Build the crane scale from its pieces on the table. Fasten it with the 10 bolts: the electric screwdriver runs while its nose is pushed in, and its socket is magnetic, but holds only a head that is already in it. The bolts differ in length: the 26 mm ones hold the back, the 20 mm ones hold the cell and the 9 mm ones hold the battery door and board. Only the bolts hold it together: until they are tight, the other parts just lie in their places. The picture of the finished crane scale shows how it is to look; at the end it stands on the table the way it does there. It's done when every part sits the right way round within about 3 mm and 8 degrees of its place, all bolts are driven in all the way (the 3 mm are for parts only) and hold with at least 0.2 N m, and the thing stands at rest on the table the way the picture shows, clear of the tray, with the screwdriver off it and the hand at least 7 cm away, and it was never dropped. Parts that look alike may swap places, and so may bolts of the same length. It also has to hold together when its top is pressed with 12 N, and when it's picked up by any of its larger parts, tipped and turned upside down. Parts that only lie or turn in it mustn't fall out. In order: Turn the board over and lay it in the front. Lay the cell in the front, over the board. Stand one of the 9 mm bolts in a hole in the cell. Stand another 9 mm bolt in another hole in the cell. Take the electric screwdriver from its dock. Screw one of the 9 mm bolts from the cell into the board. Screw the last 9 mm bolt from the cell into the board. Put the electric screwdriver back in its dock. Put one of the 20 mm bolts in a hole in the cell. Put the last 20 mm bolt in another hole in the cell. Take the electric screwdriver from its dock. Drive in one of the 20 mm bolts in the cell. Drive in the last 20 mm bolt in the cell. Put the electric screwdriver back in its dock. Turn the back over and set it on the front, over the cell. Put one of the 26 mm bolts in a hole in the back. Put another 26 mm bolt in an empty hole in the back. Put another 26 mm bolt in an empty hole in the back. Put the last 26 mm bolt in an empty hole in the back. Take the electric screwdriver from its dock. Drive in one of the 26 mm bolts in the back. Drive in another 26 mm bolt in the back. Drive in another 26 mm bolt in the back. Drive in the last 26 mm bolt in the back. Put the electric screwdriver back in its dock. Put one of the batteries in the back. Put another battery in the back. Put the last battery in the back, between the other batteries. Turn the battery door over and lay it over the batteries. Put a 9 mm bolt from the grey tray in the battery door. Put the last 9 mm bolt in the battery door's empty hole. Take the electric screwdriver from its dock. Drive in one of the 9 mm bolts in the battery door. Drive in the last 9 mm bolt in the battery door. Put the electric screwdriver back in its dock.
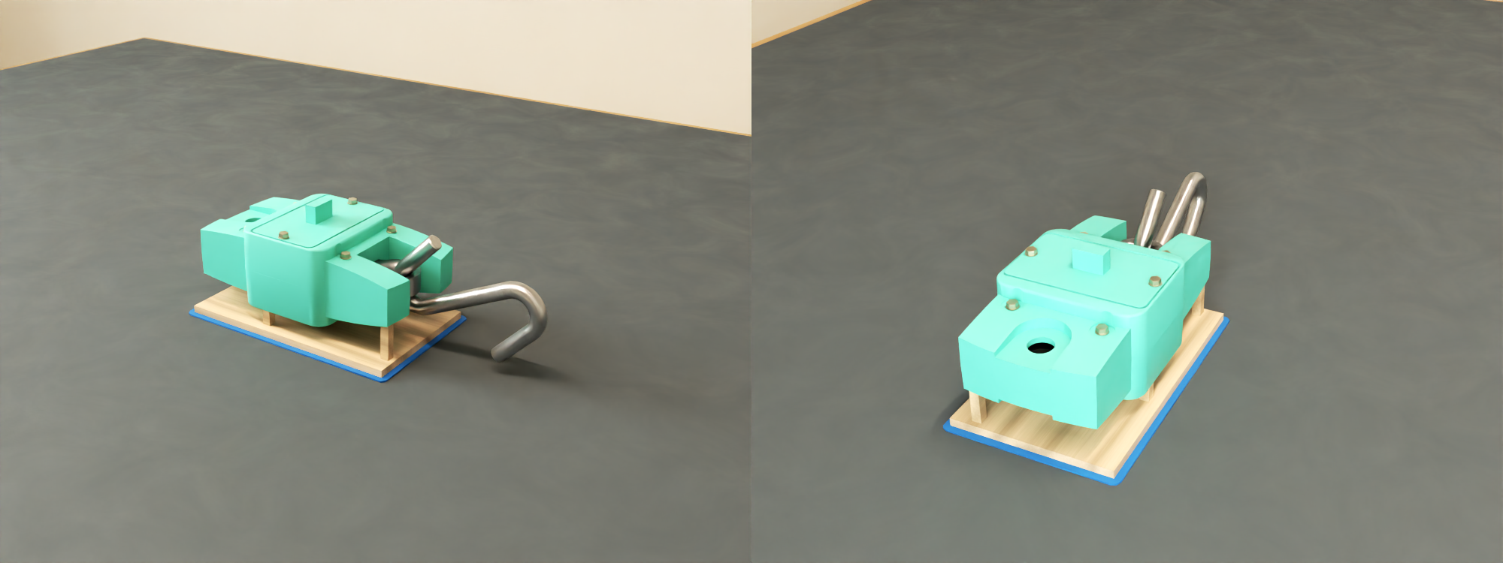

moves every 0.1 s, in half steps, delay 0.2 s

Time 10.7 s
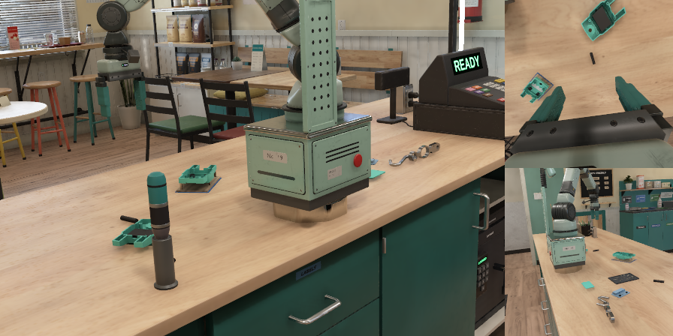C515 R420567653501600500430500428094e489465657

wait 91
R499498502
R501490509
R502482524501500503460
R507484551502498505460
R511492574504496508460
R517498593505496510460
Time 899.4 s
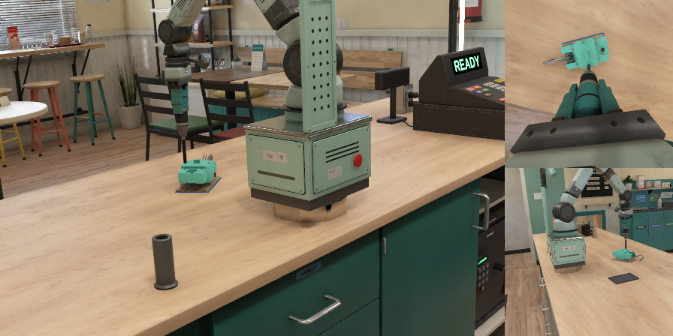C515 R447582728500600500476500403036e494468690

R502496501
R502482501
R500482500
R500486500501500498500
hold
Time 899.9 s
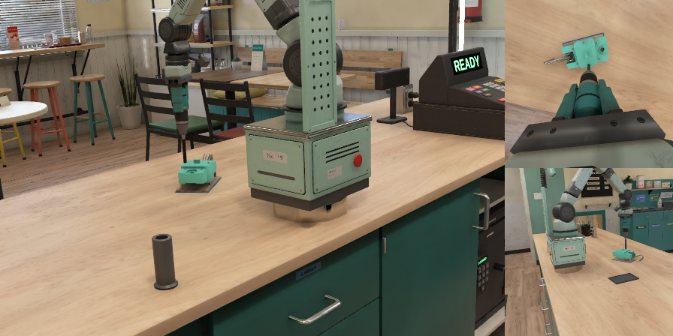C515 R447580728500600500475500403036e495467689

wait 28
R500496500
R497486501
R498474499
R497460480500498500500
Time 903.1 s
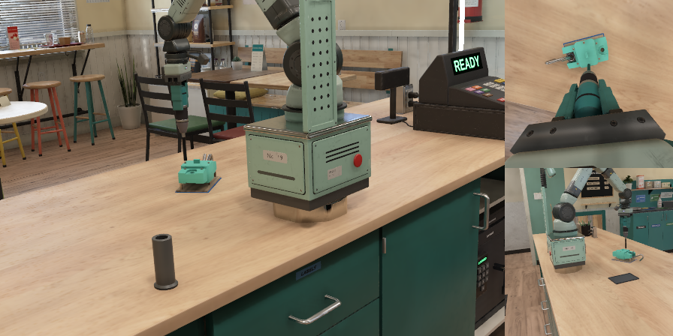C515 R447579728500600500476500403036e495467689

R495450456500496500500
R494452430500494500500
R491460407500492500500
R491470397500492500500
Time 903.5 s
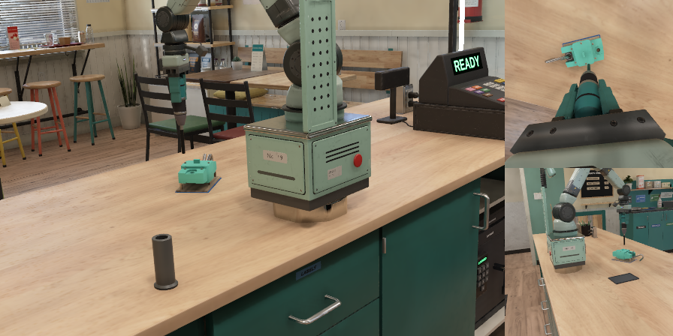C515 R446571724500600500477500403036e499464684

R492476393500492500500
R493482395498490499500
R492484393498490499500
R493486395500492500500
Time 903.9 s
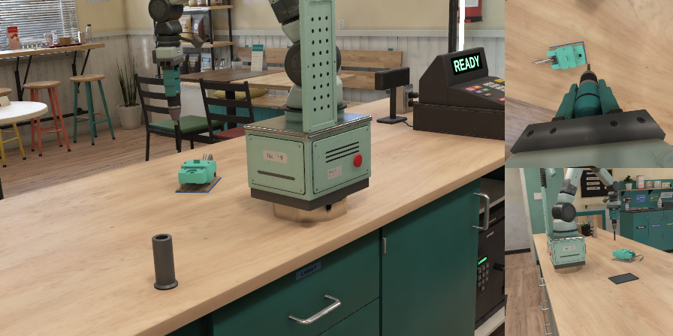C515 R445565702500600501483501402036e505458674

R495486392499490502500
R499490391498490499500
R500492396498492499500
R498490393500492500500
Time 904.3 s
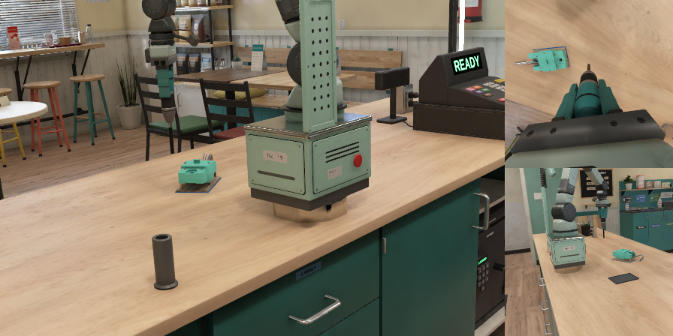C515 R444562679500600500490500401036e509456666

R498488393500490500500
R499492391500490500500
R500496396500492500500
R501496392497492501500
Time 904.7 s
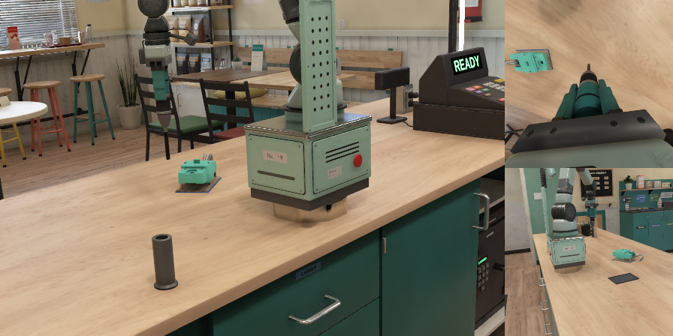C515 R444560656500600500497500400036e510455661

R503494393497490501500
R502494390500490500500
R504496391500492500500
R505496391498492499500e480512461
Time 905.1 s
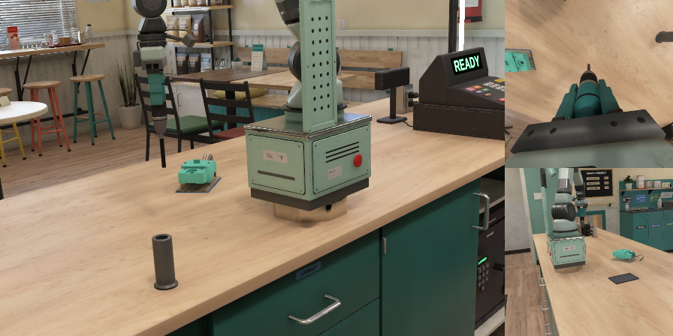C515 R444560633500600500503500400036e509456655

R505496398498492499500
R506496396500490500500
R508498395500490500500
R510500397499492502500
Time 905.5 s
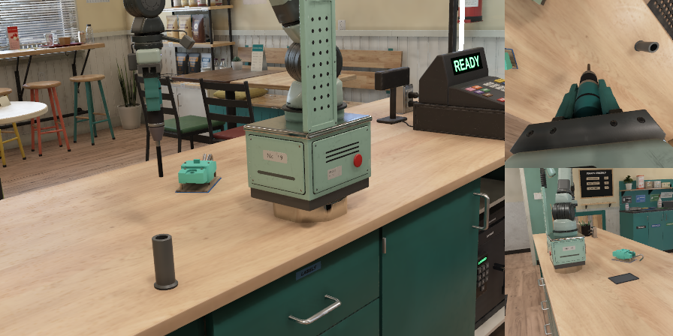C515 R445559610500600500509500400036e504458647

R512502396497492501500
R512502396498490499500e468528461
R512504398500490500500e461534460
R511508393500492500500
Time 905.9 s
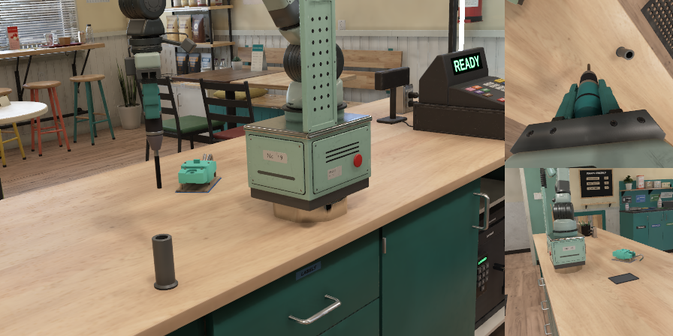C515 R448560587500600500516500401036e499463638

R513514394500492500500
R513524398500490500500
R512536409497492501500
R508558437497494501500
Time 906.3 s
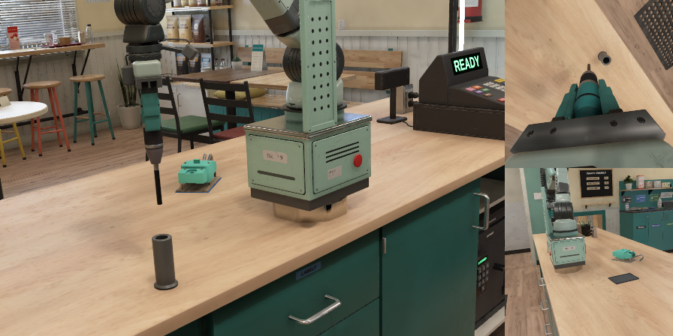C515 R451562564500600501523500403036e492471626

R503578474
R502582494
R500572500
R497556501
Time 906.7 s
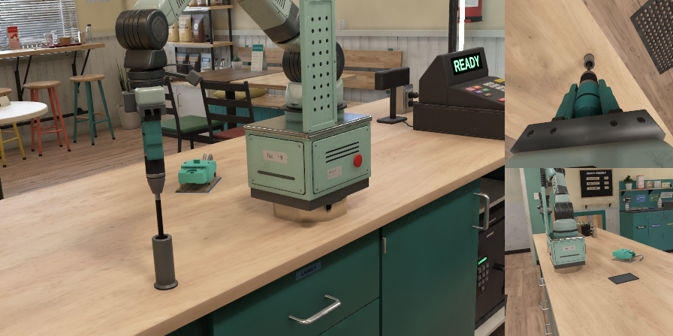C515 R452574551500600500527500404036e487480615

R499546504
R499528502
R500516500
R500506500
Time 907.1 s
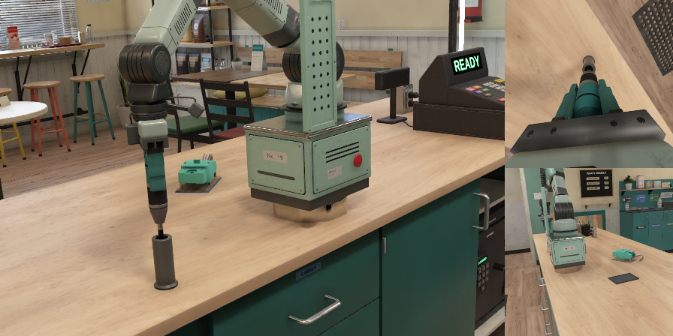C515 R452588551500600500527500404036e484486612

hold
hold
hold
hold
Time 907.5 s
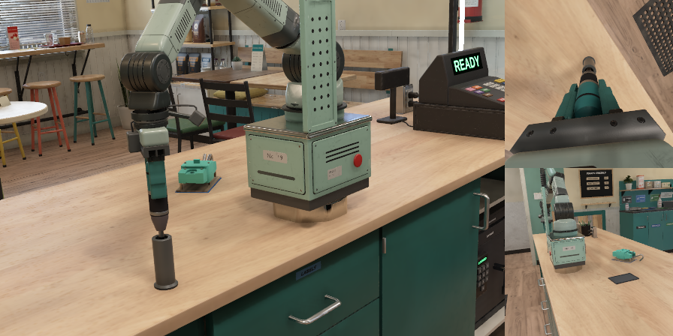C515 R452591551500600500527500404036e484487611

hold
R500500500
R501508498
R501516498
R501520498
R501518498
R502512501
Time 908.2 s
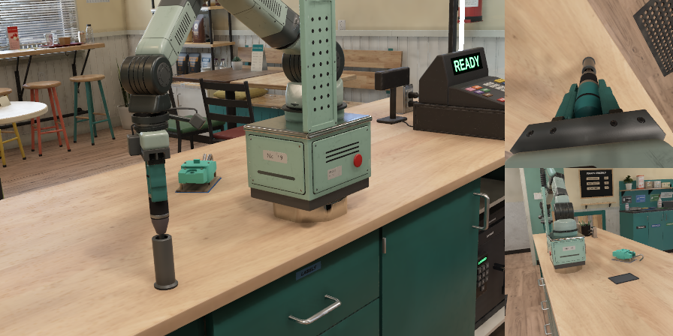C515 R452592551500600500527500404036e483488611

R500506500
R501504498
R501502498
R500502500
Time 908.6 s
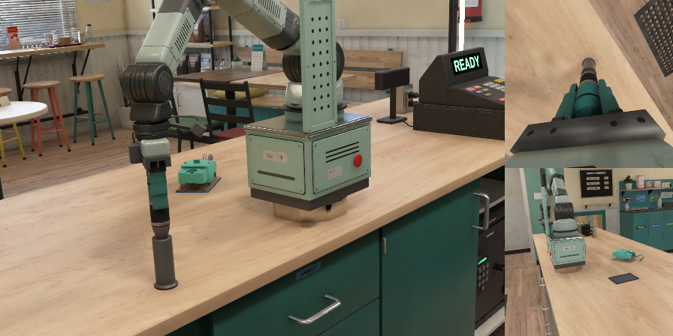C515 R453596551500600500527500404036e483489610

R500502500
hold
hold
hold
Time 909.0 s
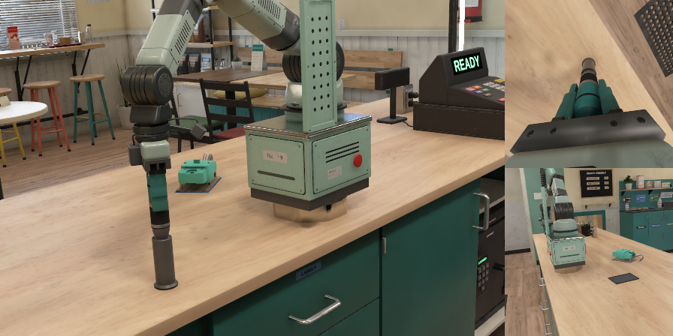C515 R453597551500600500527500404036e483490609

hold
hold
R500502500500500500520
hold
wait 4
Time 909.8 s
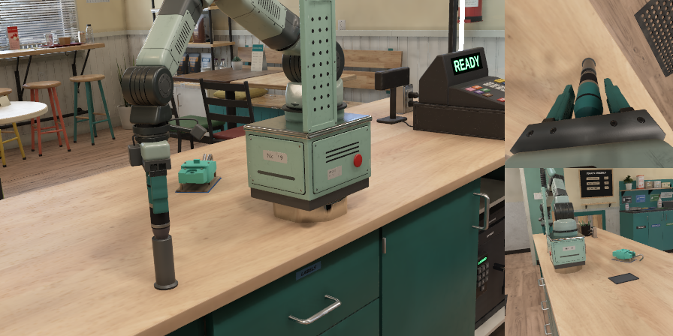C515 R453597550500600500527500404056e483490609

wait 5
R500492500
R500478500
R500456500
R500436500
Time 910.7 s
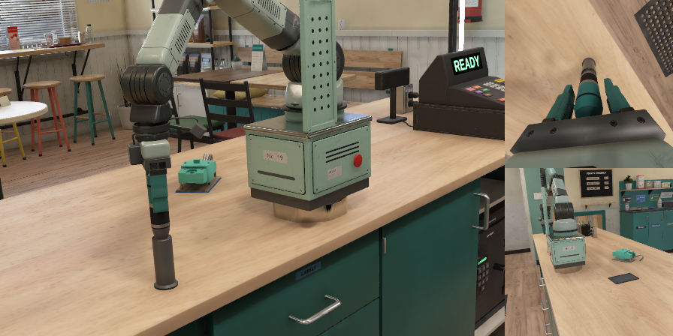C515 R453596551500600500527500404056e483490609

R500426500
R499428502
R502438501
R502454501
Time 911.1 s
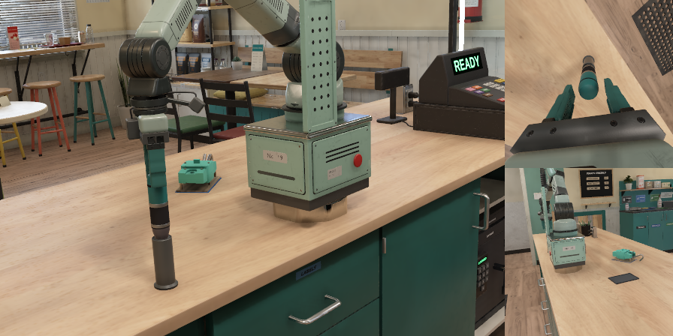C515 R453582551500600500527500404056e486484613

R500468500
R498480499
R500490500
R500496500
